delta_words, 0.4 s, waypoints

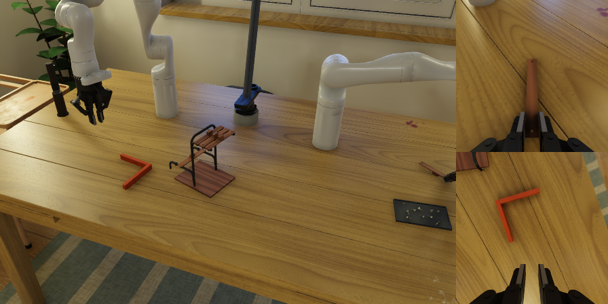R -420 613 1099, 0 100 -1, -72 -1 -70, 17. L 708 784 1000, -33 79 51, 85 1 53, 16. Camera 814, 0 57 82, 100 1 0

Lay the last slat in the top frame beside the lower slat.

R right 16 up 2 near 15 tipnear 1 cw 18 tipright 5 open 13 L left 16 up 40 near 3 tipaway 2 ccw 3 tipright 1 close 16
